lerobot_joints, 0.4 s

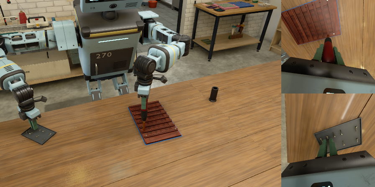R joints 41 95 -42 116 -99 62 -99, 340 -493 789, 0 0 -100, 82 57 0, 9. L joints 119 11 -88 75 -88 93 -56, 559 28 950, -1 0 -100, 87 -50 0, 30. Torso joints 399. Base. Camera 1350 -306 1604, -76 30 -57, 36 93 1
{"right_j1.pos": 40.5, "right_j2.pos": 95.0, "right_j3.pos": -42.0, "right_j4.pos": 116.5, "right_j5.pos": -98.9, "right_j6.pos": 62.3, "right_j7.pos": -98.7, "right_grip.pos": 8, "left_j1.pos": 119.4, "left_j2.pos": 11.5, "left_j3.pos": -88.3, "left_j4.pos": 75.0, "left_j5.pos": -88.4, "left_j6.pos": 92.6, "left_j7.pos": -56.4, "left_grip.pos": 28, "t1.pos": 399.4, "forward.pos": 0.0, "left.pos": 0.0, "turn_left.pos": 0.0}

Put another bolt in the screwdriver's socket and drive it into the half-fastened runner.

{"right_j1.pos": 40.6, "right_j2.pos": 94.9, "right_j3.pos": -41.9, "right_j4.pos": 116.4, "right_j5.pos": -98.9, "right_j6.pos": 62.4, "right_j7.pos": -98.7, "right_grip.pos": 9, "left_j1.pos": 119.0, "left_j2.pos": 11.6, "left_j3.pos": -88.6, "left_j4.pos": 75.0, "left_j5.pos": -88.8, "left_j6.pos": 92.0, "left_j7.pos": -56.5, "left_grip.pos": 0, "t1.pos": 399.3, "forward.pos": -0.1, "left.pos": 0.1, "turn_left.pos": 0.0}
